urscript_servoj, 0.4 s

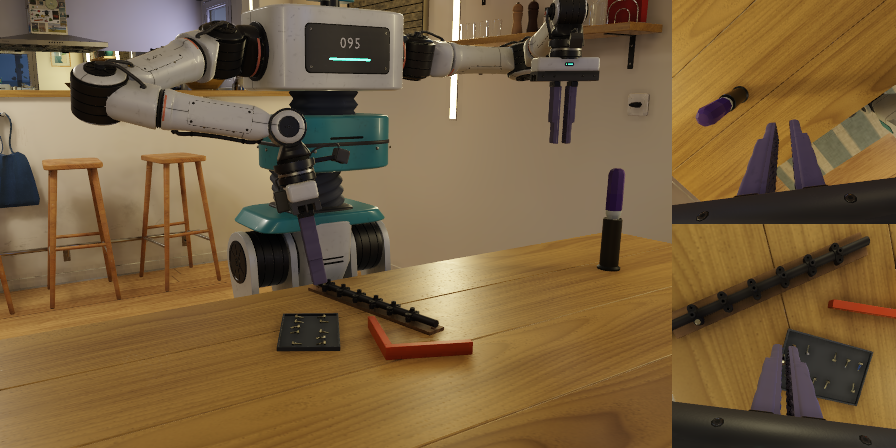R joints 60 61 -88 128 -123 70 4, 359 -197 72, 17 14 -98, 92 -39 10, 6. L joints 76 82 -59 116 -84 106 5, 359 399 287, 0 0 -100, -50 -87 0, 15. Torso joints 401. Base. Camera 1261 -707 379, -84 51 -20, 52 86 0
servoj([1.0526, 1.0604, -1.5359, 2.2402, -2.1438, 1.2207, 0.0657]) # right
rq_move(243) # right
servoj([1.3203, 1.4328, -1.0268, 2.0320, -1.4707, 1.8477, 0.0794]) # left
rq_move(225) # left
set_torso([0.401])
set_base([0.000, 0.000, 0.0000])

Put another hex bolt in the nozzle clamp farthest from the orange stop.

servoj([1.1678, 0.6524, -1.6478, 2.1992, -2.0635, 1.6507, 0.3431]) # right
rq_move(255) # right
servoj([1.3241, 1.4319, -1.0240, 2.0301, -1.4671, 1.8527, 0.0793]) # left
set_torso([0.399])
set_base([0.000, 0.000, -0.0001])
